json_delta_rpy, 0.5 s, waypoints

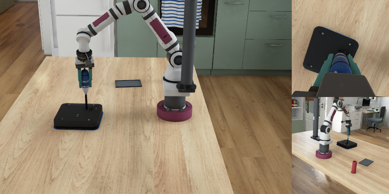R 419 31 163, 4 -14 -99, -97 -25 0, 33. Camera 144 1802 893, 0 -91 -41, -100 0 1

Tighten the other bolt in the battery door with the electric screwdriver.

{"arm": {"position": {"x": 0.0, "y": -0.2, "z": -3.2}, "rotation": {"roll": 0.3, "pitch": -0.1, "yaw": 0.0}, "grip": 0.00}}
